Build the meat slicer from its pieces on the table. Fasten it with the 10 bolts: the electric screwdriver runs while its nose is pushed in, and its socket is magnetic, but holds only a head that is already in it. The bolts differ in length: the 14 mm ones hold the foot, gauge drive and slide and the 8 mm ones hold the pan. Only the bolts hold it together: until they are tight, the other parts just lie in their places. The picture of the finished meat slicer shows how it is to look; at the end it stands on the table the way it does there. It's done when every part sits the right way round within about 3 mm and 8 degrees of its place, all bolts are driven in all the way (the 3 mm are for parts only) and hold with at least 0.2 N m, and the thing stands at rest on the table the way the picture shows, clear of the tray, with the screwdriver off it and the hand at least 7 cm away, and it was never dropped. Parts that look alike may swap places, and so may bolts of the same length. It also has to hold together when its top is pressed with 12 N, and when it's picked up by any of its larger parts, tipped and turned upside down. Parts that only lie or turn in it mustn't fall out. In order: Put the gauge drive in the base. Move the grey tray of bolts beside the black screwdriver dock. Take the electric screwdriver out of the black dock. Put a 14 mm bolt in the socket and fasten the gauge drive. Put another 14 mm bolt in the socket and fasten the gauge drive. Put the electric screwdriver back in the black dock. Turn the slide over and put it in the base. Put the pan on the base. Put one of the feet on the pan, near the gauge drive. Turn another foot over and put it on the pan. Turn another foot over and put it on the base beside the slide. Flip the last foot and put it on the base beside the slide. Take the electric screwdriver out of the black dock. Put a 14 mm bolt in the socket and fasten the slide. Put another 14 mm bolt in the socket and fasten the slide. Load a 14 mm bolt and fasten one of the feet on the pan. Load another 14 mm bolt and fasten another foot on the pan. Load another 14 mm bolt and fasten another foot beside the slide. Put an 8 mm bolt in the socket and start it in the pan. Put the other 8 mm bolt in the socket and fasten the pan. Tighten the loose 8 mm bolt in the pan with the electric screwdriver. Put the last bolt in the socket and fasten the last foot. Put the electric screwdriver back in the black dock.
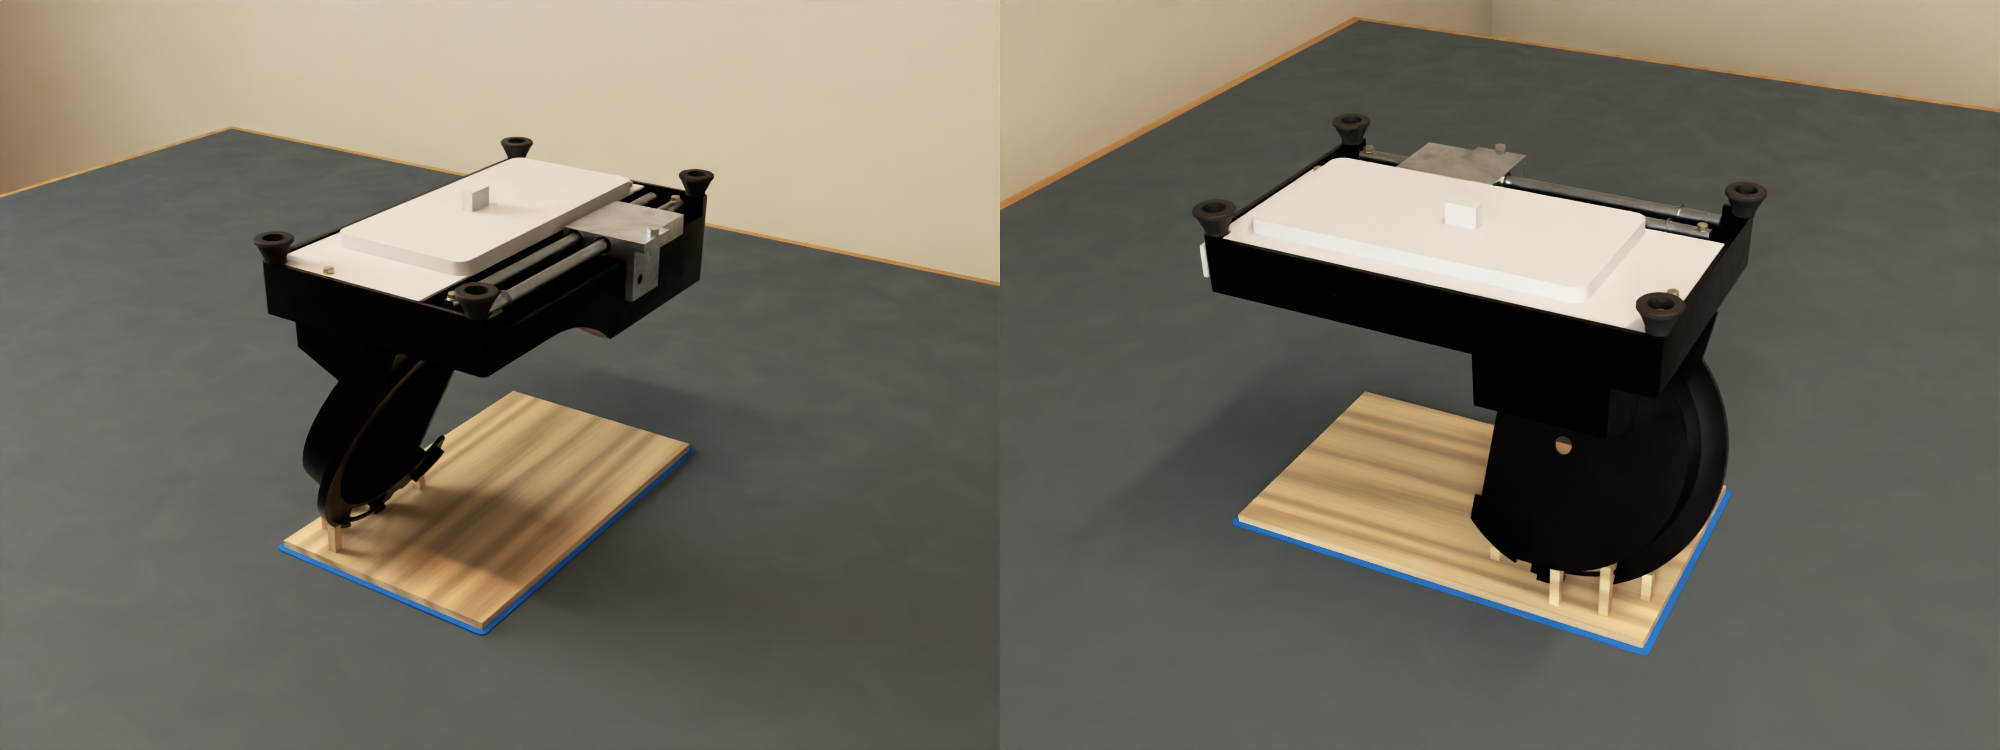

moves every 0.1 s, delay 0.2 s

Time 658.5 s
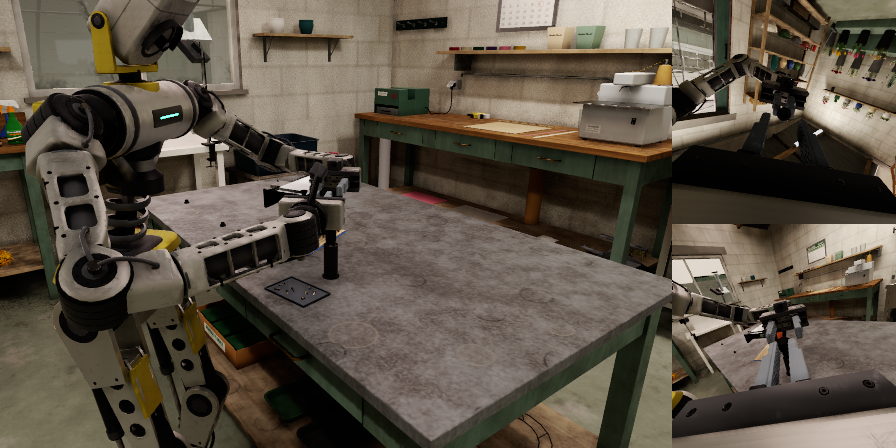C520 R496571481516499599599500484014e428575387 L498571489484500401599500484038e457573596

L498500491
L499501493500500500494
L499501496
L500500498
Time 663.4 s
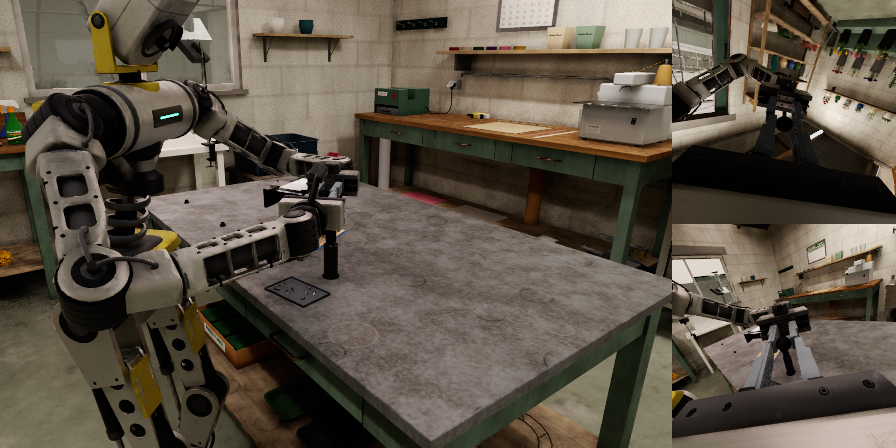C520 R496571480516499599599500484031e428575387 L497571482484500401599500484022e460575592

R494502472496497501500 L501500509
R492503470490492501500 L501501518504503499500
R491504471484487500500 L501504527507505498500
R490506473479484500500 L502506537510507498500
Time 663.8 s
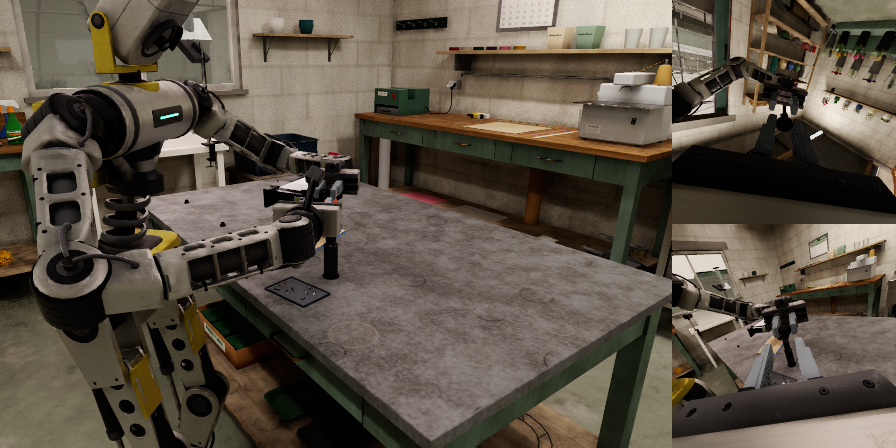C520 R494571470512504599599501488031e424573383 L497571485483502401599500483022e459574594

R489507474476482500500 L501507544512509497500
R489507474476481498500 L501507547513509496500
R490507474476481496500 L503507548513509496500
R491507473476481494500 L503508549513509496500
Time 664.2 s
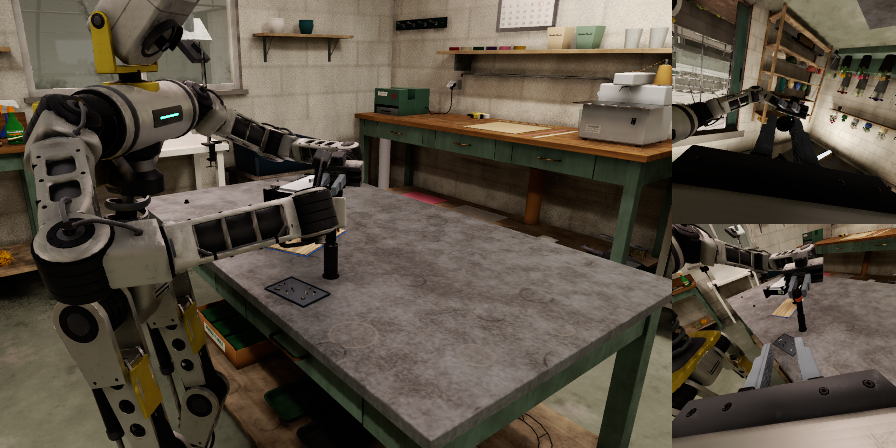C520 R489574458488535593599500513031e428562379 L497574503473518405596500472022e458566601

R491506472476481492500 L502508550513509495500
R491505472477481491500 L501507550513510494500
R492505472478481489500 L502507550513510494500
R493505471479481487500 L503508550512509494500
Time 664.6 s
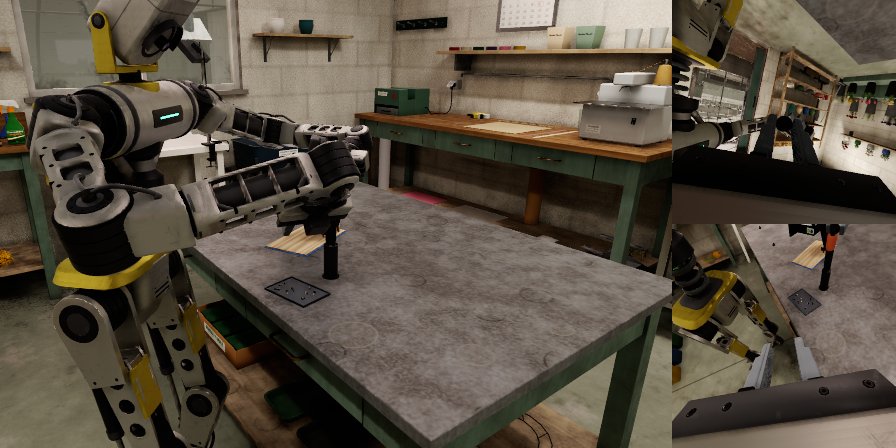C520 R485577446470567568591499541031e436553380 L498577524463538415592500460022e456558606

R494505470480481486500 L503508549512509494500
R495504470481481485500 L503508548512510493500
R496503471482482484500e491487491 L503509549512510492500
R497503472484482483500 L503509550512509492500e498488505
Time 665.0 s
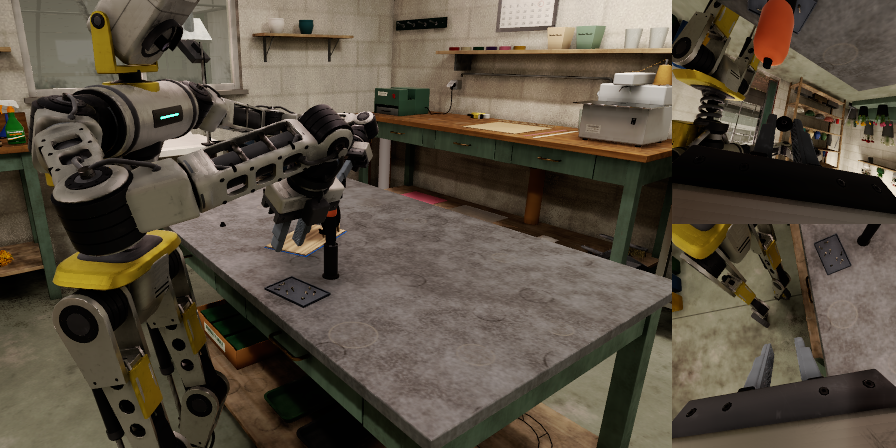C520 R482579433472590534576499565031e437547379 L499580546457556429585500448022e455553609

R498502473486482482500 L504507550512509492500
R499502478488485485500 L505506550511509491500
R500502486492490490500 L504508550511509491500
R501500493496494494500 L504507550510510490500
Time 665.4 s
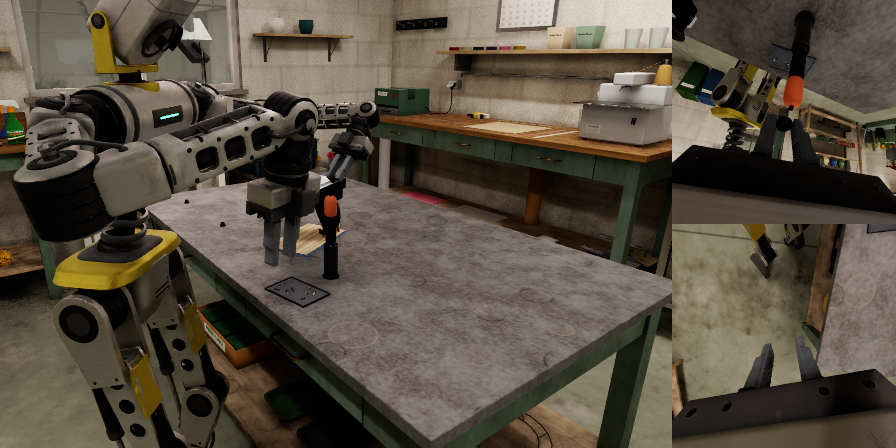C520 R481580420492599506555499584031e431542374 L501584568456572446577500437022e454548611

R500500497 L505506550510510490500
L506506549510509490500
R500500500500500500500 L506507549510509490500
L505507549509509489500
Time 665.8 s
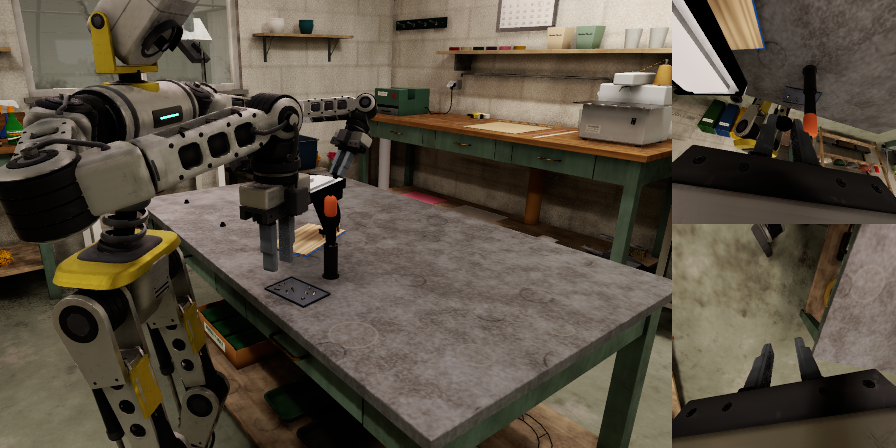C520 R481581417499600500548500588031e427541372 L503586591461585464568499426022e452545613

L504507548509509488500
L504507549508509488500
L506506550508510489500
L507504549508509488500
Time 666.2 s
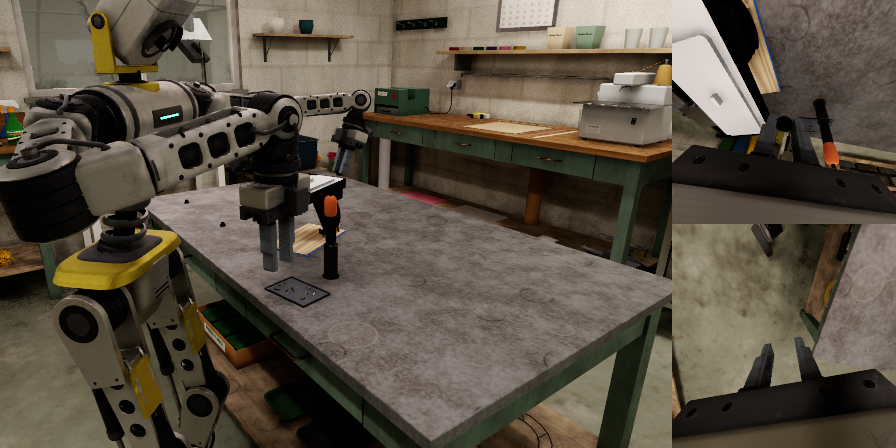C520 R481580417499600500548500588031e427541372 L505589612473594480557499418022e449543615

L507504549507509488500
L506504548506509488500
L506505546506508488500
L505504539505507489500
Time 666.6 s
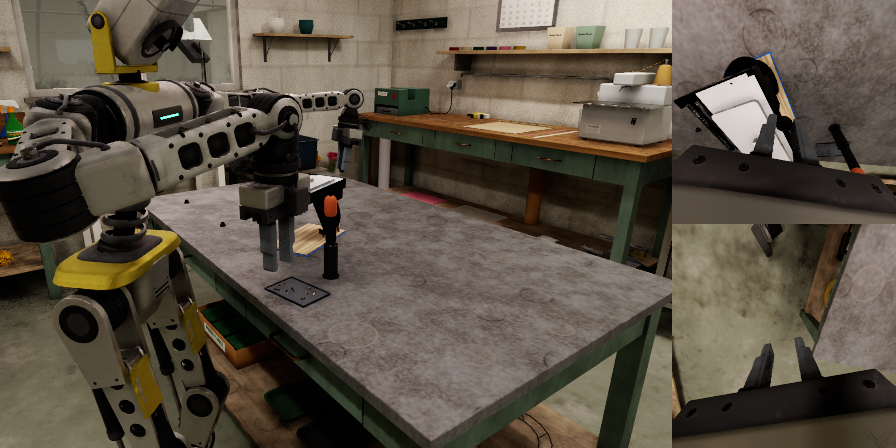C520 R481580417499600500548500588031e427541372 L507591634487599493545499411022e445541617

L504503527504505492500
L504502516503503496500
hold
hold
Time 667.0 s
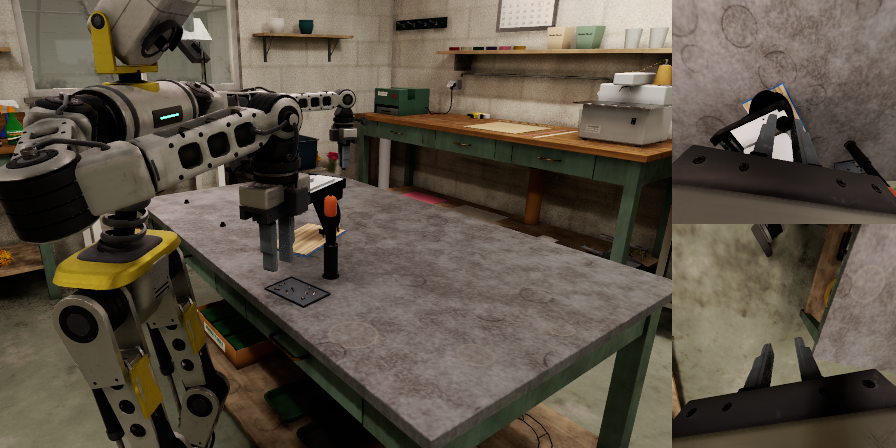C520 R481580417499600500548500588031e427541372 L509593649501600500536500407022e443541618

hold
hold
L500500500
hold
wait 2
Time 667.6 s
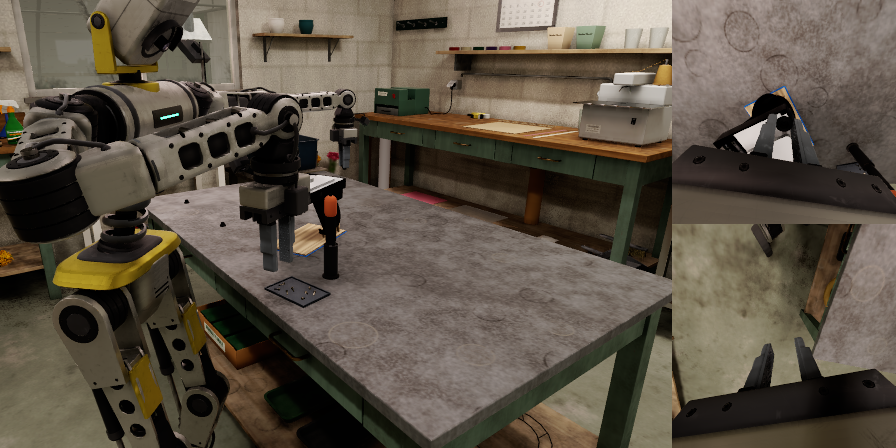C520 R481580417499600500548500588031e427541372 L509593650501600501536500407022e444541618

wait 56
L499502500
L499506500
L499511500
L498514500
L498512501
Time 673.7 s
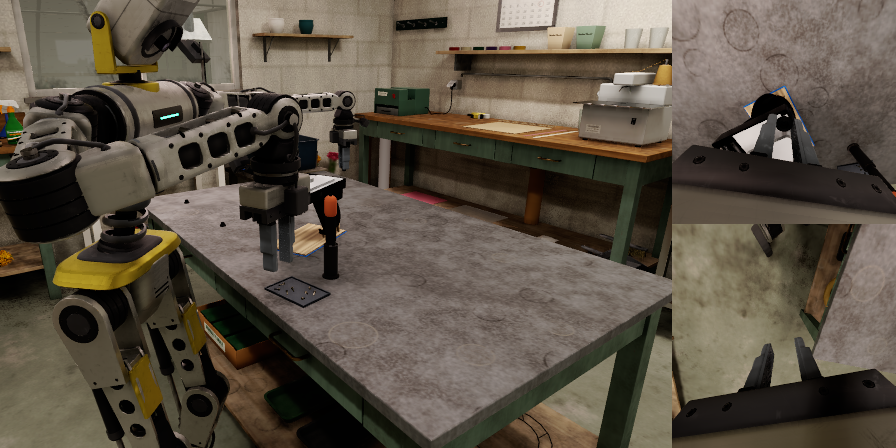C520 R481580417499600500548500588031e427541372 L509595650501600501536500407022e443541618

L499507501
L500505500
L500504500
L500503500
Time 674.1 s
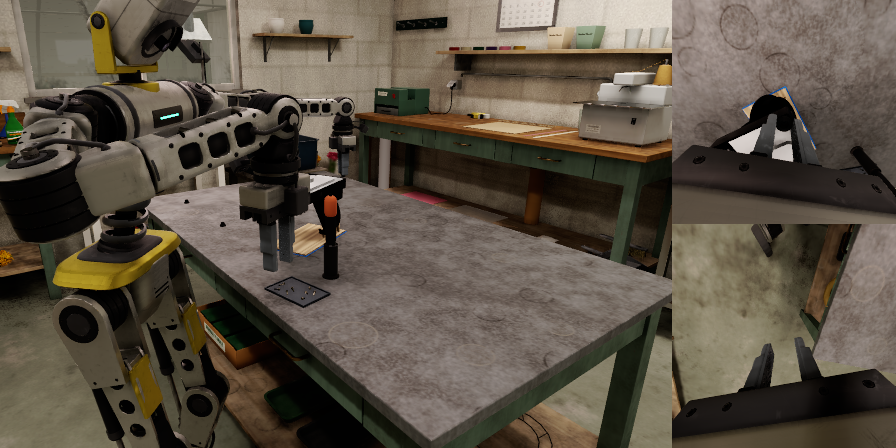C520 R481580417499600500548500588031e427541372 L508599650501600501536500407022e443542618

L500503500
hold
hold
hold
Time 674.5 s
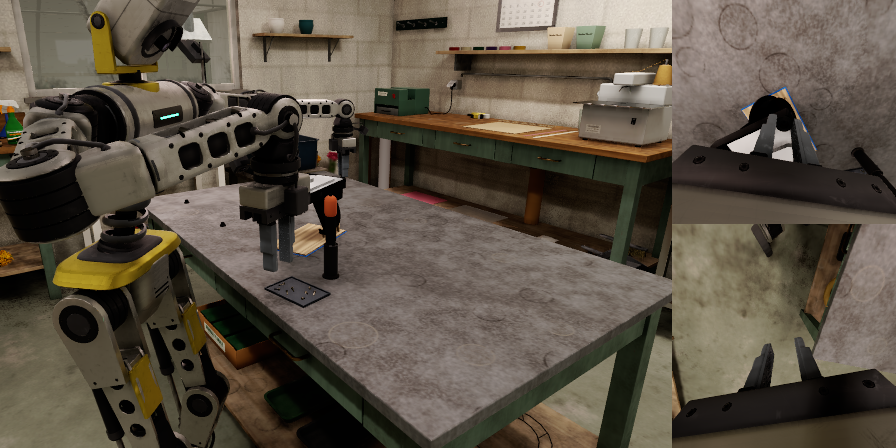C520 R481580417499600500548500588031e427541372 L508600650501600501536500407022e443542618

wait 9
L500501499499500500515
L500501499499500500510
hold
hold
hold
L500497500
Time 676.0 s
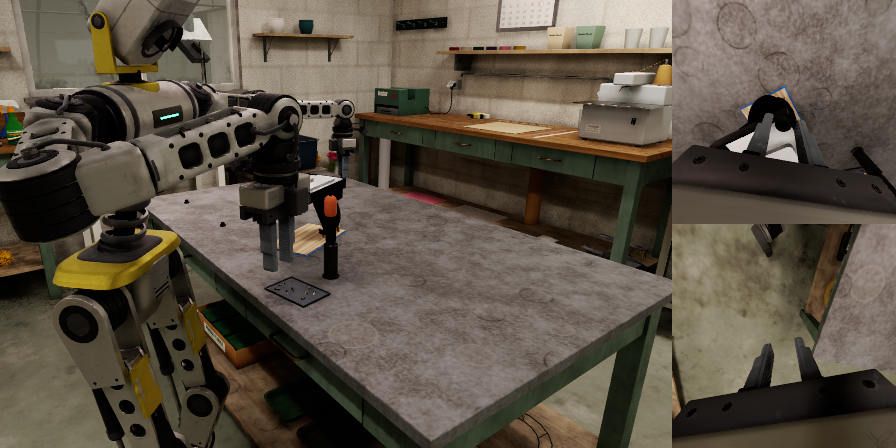C520 R481580417499600500548500588031e427541372 L508601650501600500536500407032e443542618

L500493500
L500483501500500499504
L501473501e499490502
L500468500
L500468500500500500497
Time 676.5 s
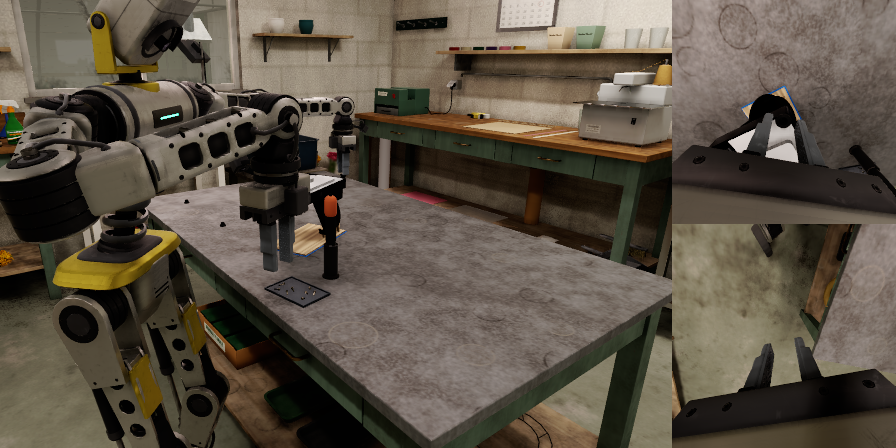C520 R481580417499600500548500588031e427541372 L509597650502600500536499407034e442541618

L500478500
hold
hold
hold
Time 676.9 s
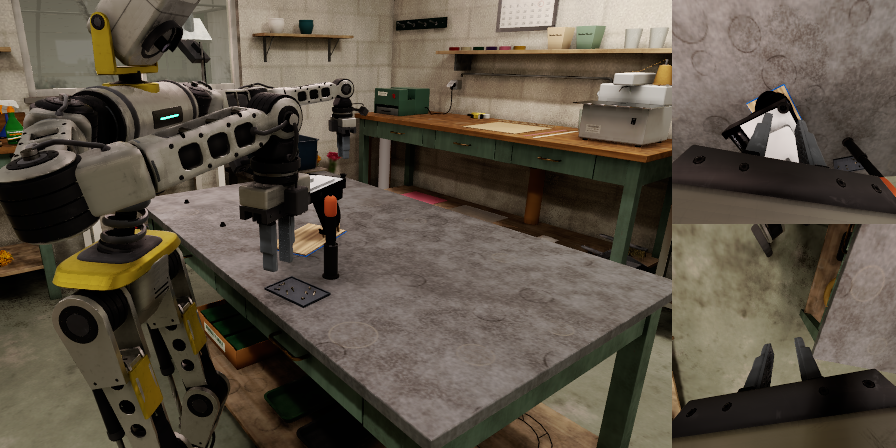C520 R481580417499600500548500588031e427541372 L509584650502600500536499407033e443538618

L500500500
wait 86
L501500499 B500500497
R497500497500501500500 L505500496500501500500 B500500488
R493500492500503500500 L513500490500502500500 B500500477
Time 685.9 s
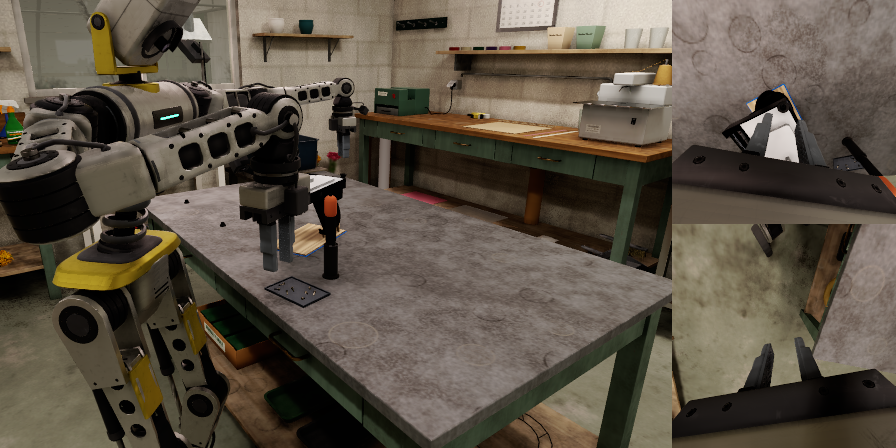C520 R481580417499600500548500588031e427541372 L509584650502600500535499407033e443538618

R489500488500504500500 L520499483501504501500 B500500466
R487500487500504500500 L523499479501505501500 B500500455
R486500487500505500500 L522500478500504500500 B500500446
R485500489500505500500 L519500478500504500500 B500500439
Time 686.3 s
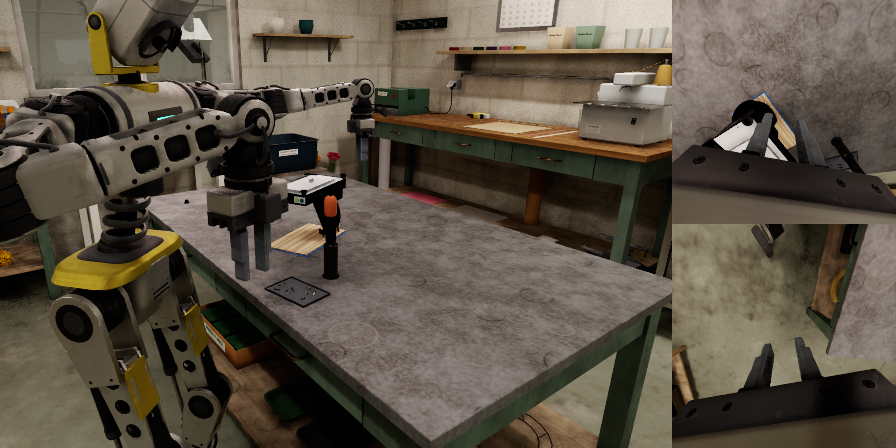C520 R470580407499600500559500581031e415541369 L527584634501600500523500403033e455539612

R486500491500504500500 L516500480500504500500 B500500432
R488500493500503500500 L513500482500503500500 B500500427
R490500495500502500500 L510500485500503499500 B500500425
R493500497500502500500 L506500490 B500500424
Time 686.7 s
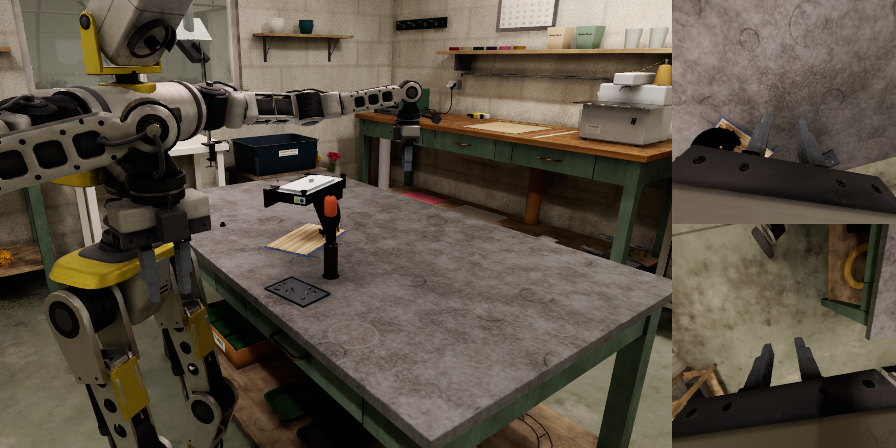C520 R445580390500600500578500562031e382540367 L558584595501600499498499400033e483540592

R496500499 L503500494 B500500424
B500500426
R502500500 L499500503 B500500430
R505500501500499500500 L498500509500499500500 B500500436
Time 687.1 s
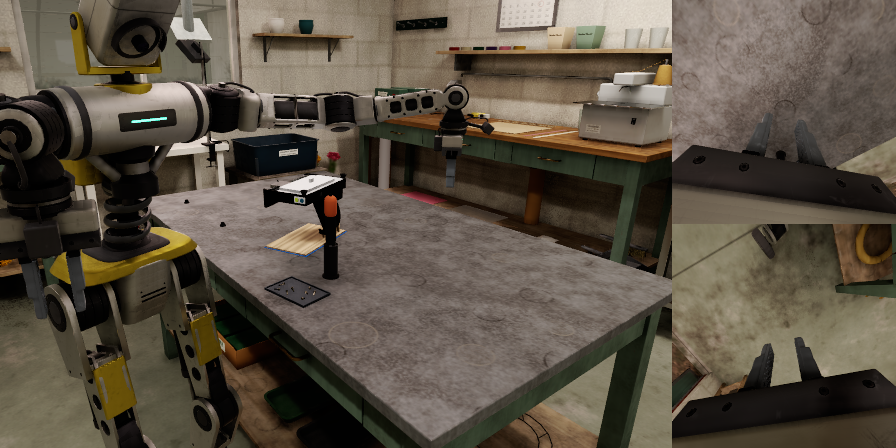C520 R415580380500600500591500540031e348539374 L577584549501600499473499404033e504540564

R508500501500498500500 L497500514500498500500 B500500444
R512500501500497500500 L497500518500497500500 B500500452
R515500501500496500500 L497500523500497500500 B500500462
R517500501500496500500 L497500526500496500500 B500500473
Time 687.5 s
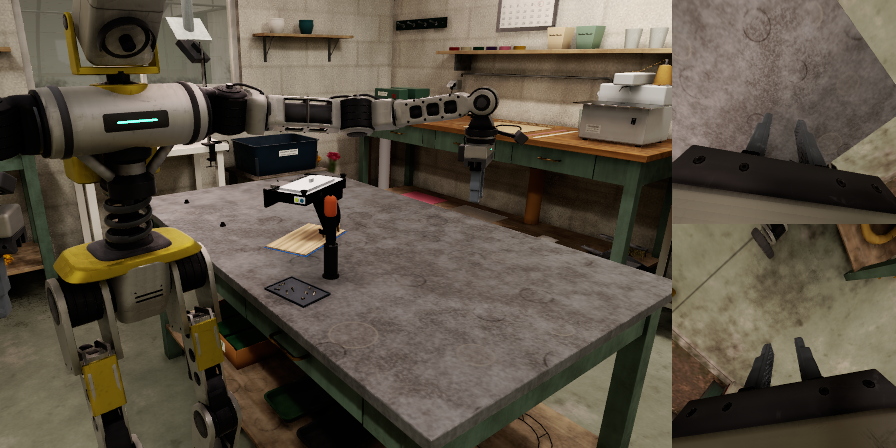C520 R396581378500600501597500525031e326539384 L583584518501600499457500410033e515540543

R518499500500496501500 L497500530500495500500 B500500484
R519499500500495501500 L497500532500495500500
R519500501500495500500 L497501530500496500500
R514500501 L498501523500497500500
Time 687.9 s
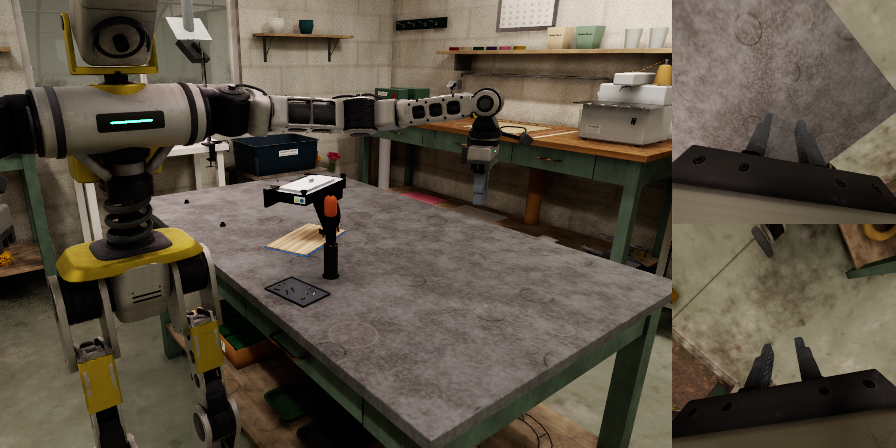C520 R394580378500600501597500524031e324541387 L584584516501600499456500410033e516540541

R507500500500498500500 L498500512
R503501500 L499499504
hold
R501500500 L500500501
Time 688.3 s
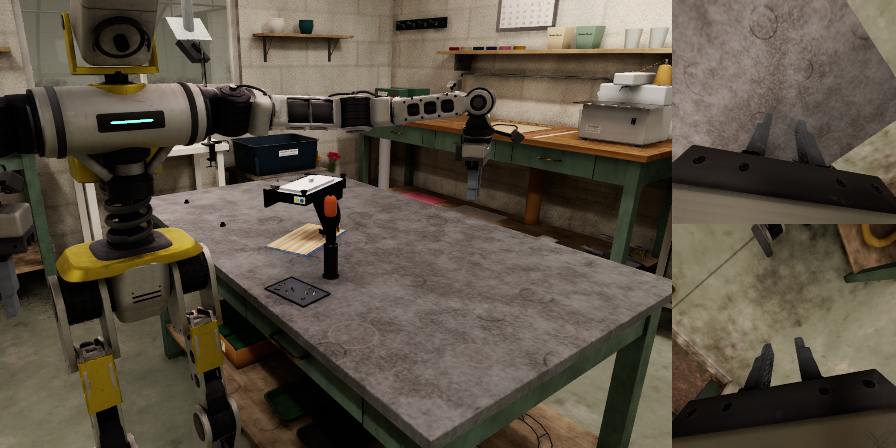C520 R400580378500600501596500529031e330542384 L583584524502600499459500409033e514539548

hold
L500500501500499500500
hold
L500500500500500500500
hold
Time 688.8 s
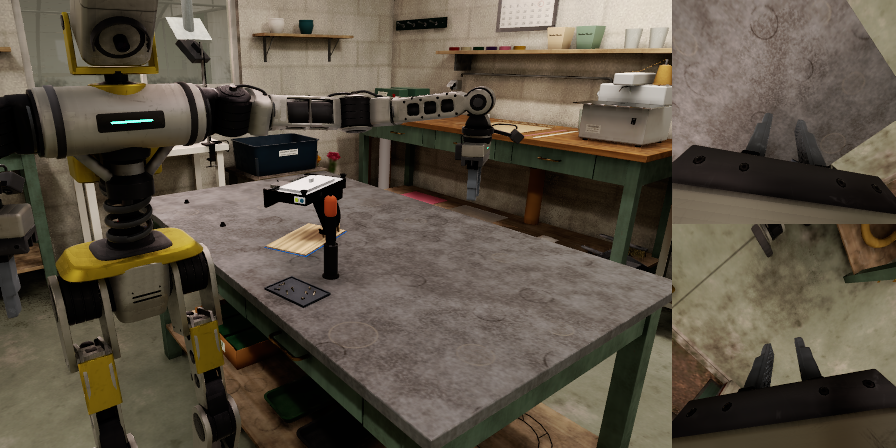C520 R400580378500600501596500529031e330542384 L583584525502600499460500408033e514539548

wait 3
B499500500
B495500500
B488500500
B480500500
B472500500
